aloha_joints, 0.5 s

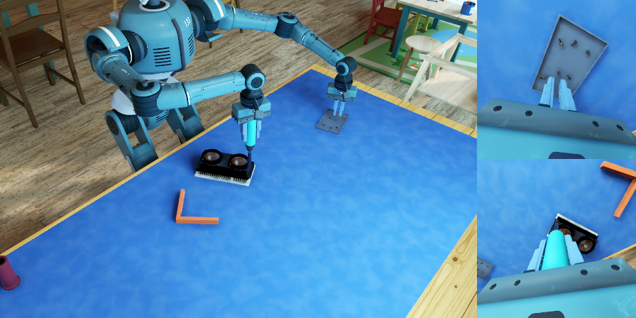R joints 91 16 -87 80 -90 94 -95, 504 -33 199, 1 0 -100, -36 -93 0, 34. L joints 70 57 -82 59 85 -76 119, 516 491 34, 0 0 -100, -89 -46 0, 11. Torso joints 363. Base. Camera 1230 -883 1056, -51 56 -65, 73 68 2
[1.215, 0.996, -1.439, 1.027, 1.491, -1.329, 2.079, 0.10, 1.595, 0.273, -1.512, 1.392, -1.571, 1.638, -1.651, 0.31, 0.363, 0.000, 0.000, 0.000]

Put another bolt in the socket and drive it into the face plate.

[1.204, 0.990, -1.439, 1.021, 1.490, -1.318, 2.080, 0.10, 1.597, 0.273, -1.511, 1.393, -1.570, 1.640, -1.650, 0.00, 0.363, 0.000, 0.000, 0.000]
